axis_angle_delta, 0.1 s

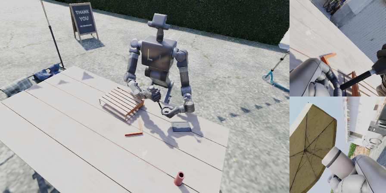R 480 223 314, -43 76 49, 89 43 13, 0, tips 36 66 101, 20 35 72, 6 33 72, -9 29 68, -21 28 67. L 475 232 128, -6 -99 -13, -97 3 22, 0, tips 17 -40 106, 19 -52 107, 7 -45 63, -10 -43 56, -22 -42 51. Base. Camera 1292 431 948, -70 -29 -65, -42 90 5

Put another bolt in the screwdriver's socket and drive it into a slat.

right position: 0.0 0.1 -0.3; rotation: 0.29 0.95 -0.11 0.6; thumb: -0.3 0.5 -0.3; index: 0.2 1.0 -1.8; middle: 0.0 1.0 -1.4; ring: -0.1 1.4 -1.7; little: -0.1 1.1 -2.0
left position: 0.0 -0.1 0.2; rotation: 0.62 -0.76 0.18 0.2; thumb: 0.2 -1.2 -0.7; index: 0.3 1.3 -1.0; middle: 0.0 0.0 0.0; ring: 0.0 0.0 0.0; little: 0.0 0.0 0.0
base: 0.0 0.0 0.0
